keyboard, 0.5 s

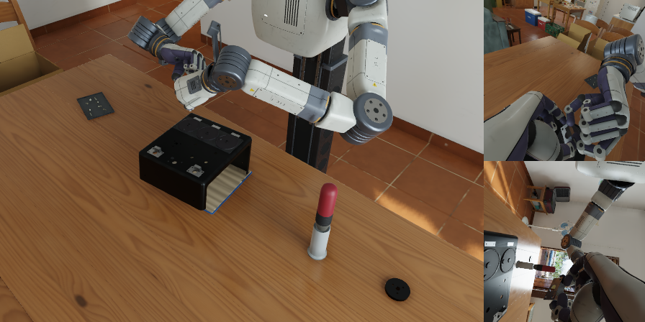R -118 570 913, 20 49 -85, 97 -19 12, 5, tips 18 32 106, 19 60 107, 6 45 63, -10 43 56, -22 42 51. L -120 571 912, 3 69 72, 97 -18 14, 18, tips 14 -24 124, 15 -69 126, 6 -44 74, -10 -40 66, -21 -39 59. Base. Camera 1611, 0 66 75, 100 0 0

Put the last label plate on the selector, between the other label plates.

R> x5 L> w1 x14 thumb 1 -11 -2 index 1 11 -2 middle 0 0 -3 ring 0 0 -3 little -1 0 -2
